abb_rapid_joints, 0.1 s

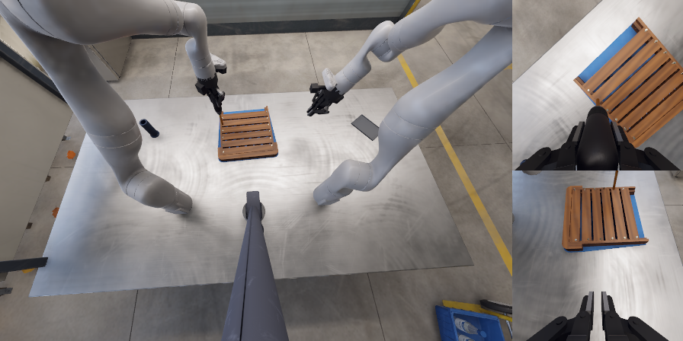R joints -17 17 -4 117 -28 56 121, 402 -283 192, 0 43 -90, 100 0 0, 10. L joints 30 23 9 97 -5 57 21, 475 144 206, 4 -3 -100, -65 -76 -1, 35. Camera -104 -3 800, 36 -2 -93, -6 -100 0
T_ROB_R: MoveAbsJ [-17.3,17.2,-4.2,116.6,-28.4,55.8,121.4], vmax, fine, tool0;
T_ROB_R: g_MoveTo 10.0;
T_ROB_L: MoveAbsJ [30.0,23.3,8.8,97.2,-4.8,56.8,21.3], vmax, fine, tool0;
T_ROB_L: g_MoveTo 35.5;

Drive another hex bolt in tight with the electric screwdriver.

T_ROB_R: g_MoveTo 9.4;
T_ROB_L: MoveAbsJ [30.0,23.1,8.8,97.6,-4.7,56.4,21.4], vmax, fine, tool0;
T_ROB_L: g_MoveTo 23.5;
